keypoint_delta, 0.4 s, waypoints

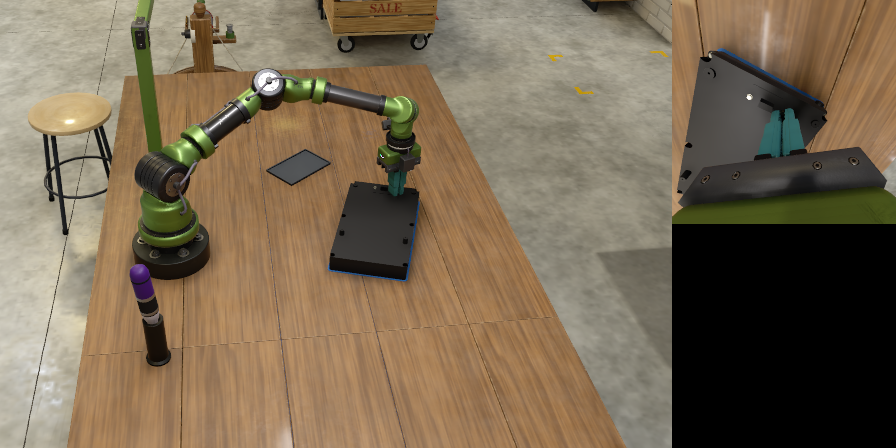R 179 1087 1563, 0 100 0, 88 0 48, 6. Camera 1902, 2 61 79, 100 -3 0

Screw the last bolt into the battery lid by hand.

R501500501489499489511499511
